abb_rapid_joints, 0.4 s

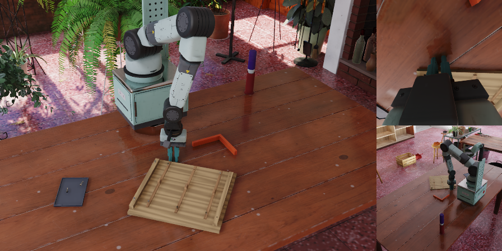R joints -10 56 -14 136 -60 -16 -88, 281 -41 13, -6 4 -100, 53 85 0, 13. Camera 1553 -698 1068, -73 42 -54, 48 88 2
MoveAbsJ [-10.0,56.1,-14.3,136.4,-59.8,-16.2,-87.8], vmax, fine, tool0;
g_MoveTo 12.6;

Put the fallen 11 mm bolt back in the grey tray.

MoveAbsJ [-10.0,56.1,-14.2,136.4,-59.9,-16.2,-87.7], vmax, fine, tool0;
g_MoveTo 0.0;
